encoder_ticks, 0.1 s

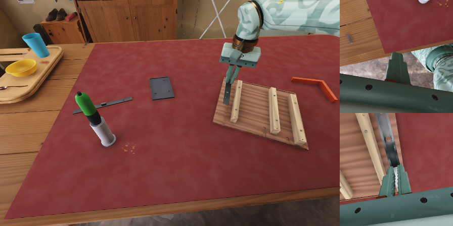R joints 126 38 -120 74 -98 92 -151, 632 -293 865, 0 0 -100, 45 90 0, 7. L joints 154 68 -108 125 -106 127 -18, 399 299 1015, 0 0 -100, -50 -87 0, 0. Torso joints 177. Base. Head -8 50. Camera 218 -12 1204, 64 -8 -77, -13 -99 0
3479,2477,681,2894,938,3096,334,7,3797,2821,816,3469,839,3491,1844,0,177,0,0,2048,1961,2618

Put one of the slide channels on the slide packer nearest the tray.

3475,2469,681,2883,940,3099,329,0,3794,2821,813,3464,837,3488,1840,0,177,-25,-5,2018,1963,2618
